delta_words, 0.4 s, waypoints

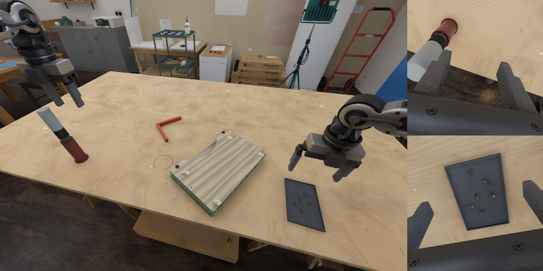R 323 388 272, 0 100 0, 95 0 -31, 110. L -414 247 428, -1 100 -1, 100 1 -8, 57. Base. Head 4 42. Camera 488, 0 67 74, 100 0 0

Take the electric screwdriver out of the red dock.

R right 0 tipaway 0 L left 58 up 36 near 11 cw 22 open 4 B500500500 E499500
